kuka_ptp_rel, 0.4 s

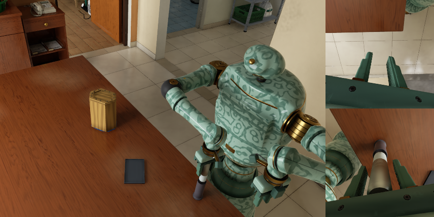R joints 104 2 -96 95 -118 101 -18, 409 65 178, 0 0 -100, 98 -18 0, 52. L joints 121 67 -91 112 -122 129 -105, 435 333 313, 0 0 -100, -97 26 0, 30. Torso joints 278. Base. Camera 1110 543 1133, -52 -59 -62, -79 61 9

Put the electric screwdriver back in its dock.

R: PTP_REL {A1 7.90, A2 0.50, A3 5.19, A4 -0.72, A5 4.91, A6 6.89, A7 -4.18}
L: PTP_REL {A1 0.68, A2 -0.06, A3 0.03, A4 -0.13, A5 -0.04, A6 0.65, A7 -0.39}
SET_torso({t1 -3.5})
